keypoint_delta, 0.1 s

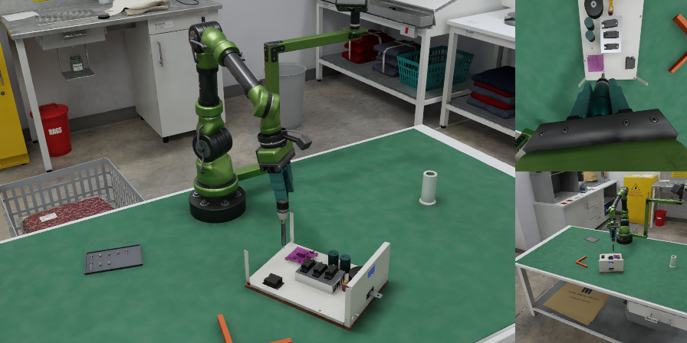R 35 688 1224, 17 98 -8, -45 0 -89, 31. Camera 905, -2 46 89, 100 4 0

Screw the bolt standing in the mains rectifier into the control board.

R503510498486500472513500527
